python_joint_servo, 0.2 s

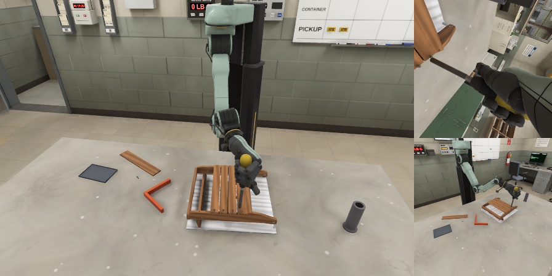R joints -41 33 96 12 -59 -95, 665 517 239, 92 20 -33, -26 95 -14, 0, tips 79 115 95, 28 42 89, 7 39 85, -14 35 73. Torso joints 534. Base. Camera 1147 823 768, -64 -56 -53, -65 76 -1
arm.servo_j([-0.718, 0.572, 1.670, 0.205, -1.034, -1.650])
arm.gripper.move(0.000)
arm.move_thumb(0.079, 0.115, 0.095)
arm.move_index(0.028, 0.042, 0.089)
arm.move_middle(0.007, 0.039, 0.085)
arm.move_ring(-0.014, 0.035, 0.073)
torso.move(0.534)
base.move(0.000, 0.000, 0.000)

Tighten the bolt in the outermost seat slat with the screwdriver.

arm.servo_j([-0.717, 0.575, 1.670, 0.205, -1.040, -1.647])
arm.move_thumb(0.079, 0.115, 0.096)
arm.move_index(0.028, 0.041, 0.084)
arm.move_middle(0.006, 0.042, 0.079)
arm.move_ring(-0.016, 0.038, 0.068)
